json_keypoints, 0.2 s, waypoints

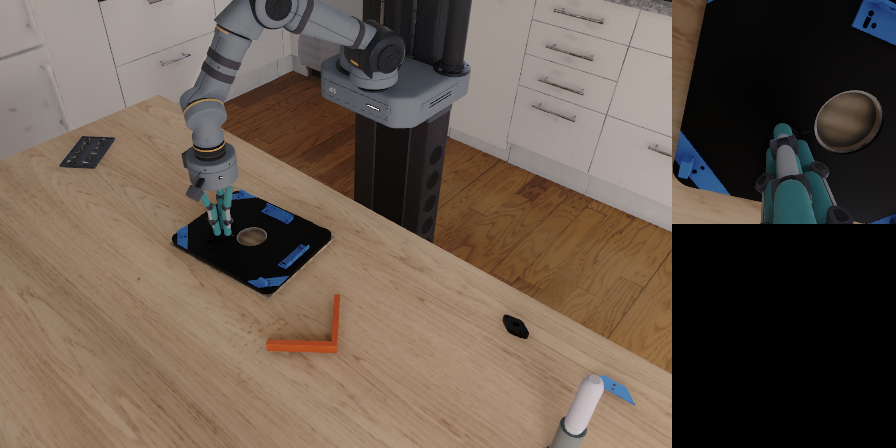R 553 8 799, 0 0 -100, -94 34 0, 11. Base. Camera 1121 883 1651, -56 -52 -64, -68 73 0
{"arm": {"points": [552.5, 8.1, 919.1, 567.2, 2.7, 799.1, 538.1, 13.3, 799.1]}, "base": [0.0, 0.0, 0.000]}

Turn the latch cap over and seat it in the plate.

{"arm": {"points": [552.4, 8.1, 917.1, 566.2, 3.1, 797.2, 539.2, 12.9, 797.1]}}
